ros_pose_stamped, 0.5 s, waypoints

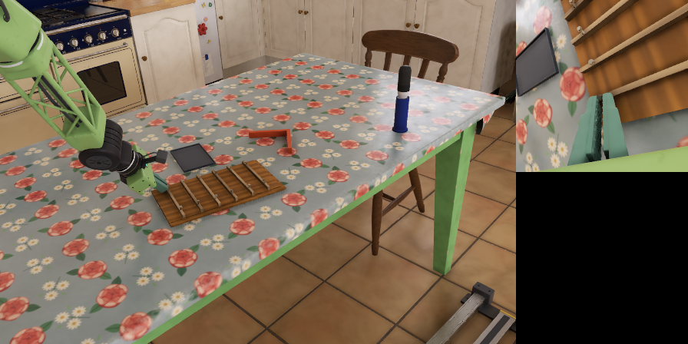R 1047 191 16, 59 -12 -80, -65 -65 -38, 5. Base. Camera 250 -506 633, 77 40 -50, 43 -90 -7
pose: {position: {x: 1.0468, y: 0.1907, z: 0.0165}, orientation: {x: -0.855, y: 0.409, z: -0.309, w: 0.076}}
gripper: {position: 0.0054}
base: {forward: 0.0000, left: 0.0000, turn_left: 0.000}

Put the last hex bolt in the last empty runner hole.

pose: {position: {x: 1.0467, y: 0.1908, z: 0.0159}, orientation: {x: -0.855, y: 0.409, z: -0.309, w: 0.076}}
gripper: {position: 0.0204}
